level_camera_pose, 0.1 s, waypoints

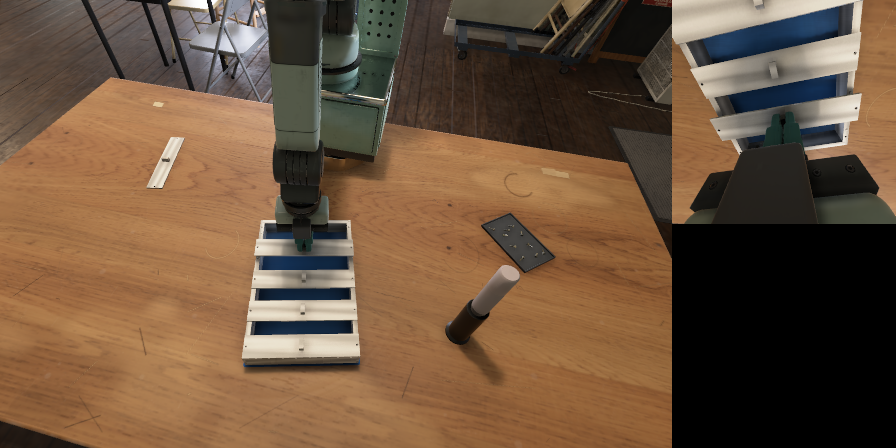R -45 581 401, 0 100 0, -100 0 -3, 7. Camera 651, 3 79 62, 100 -4 0
R489645350500600500400500497007

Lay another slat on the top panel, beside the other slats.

R489645350500600500400500497000
